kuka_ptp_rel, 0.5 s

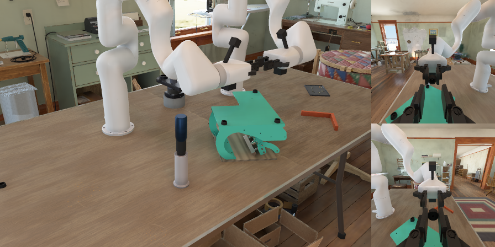R joints 24 3 -15 137 97 85 -140, 451 -29 289, 0 100 0, 100 0 0, 19. L joints 70 5 -65 138 97 90 -140, 449 48 284, 0 -100 0, -100 0 0, 31. Camera 1173 -911 616, -69 58 -43, 64 77 0

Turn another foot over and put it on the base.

R: PTP_REL {A1 0.27, A2 0.01, A3 0.31, A4 0.12, A5 0.46, A6 -0.36, A7 -0.18}
R: GRIP(13.1)
L: PTP_REL {A1 0.08, A2 0.08, A3 0.15, A4 -0.05, A5 0.22, A6 -0.11, A7 -0.03}
L: GRIP(27.1)
